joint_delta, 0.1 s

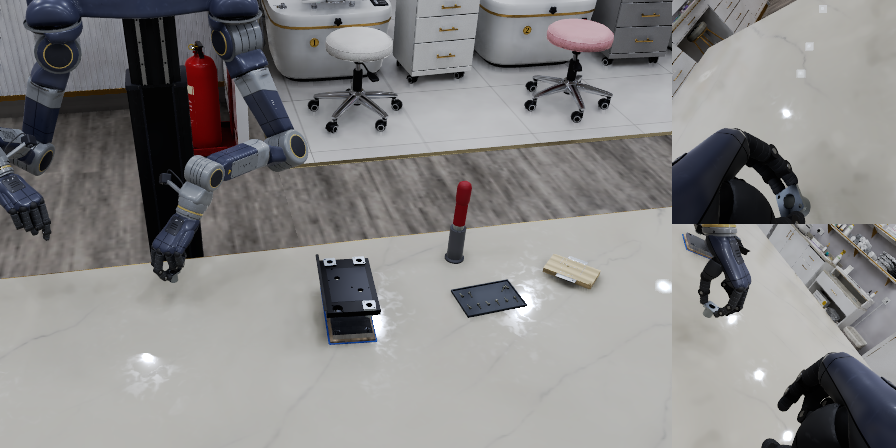R joints 84 24 -59 111 61 -89 -44, 423 -271 163, 14 12 -98, 75 63 18, 17, tips 16 25 124, 16 69 126, 6 44 74, -10 40 66, -22 39 59. L joints 29 34 -69 90 35 -65 -5, 481 3 66, -1 0 -100, -67 74 1, 21, tips 15 -28 124, 24 -64 126, 7 -64 125, -10 -43 56, -22 -42 51. Torso joints 592. Base. Camera 1896 69 1149, -80 18 -57, 20 98 2

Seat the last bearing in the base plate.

R500500500500500500499499t500500500i500499500m500500500r500500500l500500500 L539512521500506486495485t501483495i499509497m499508497r500500500l500500500 B500500500
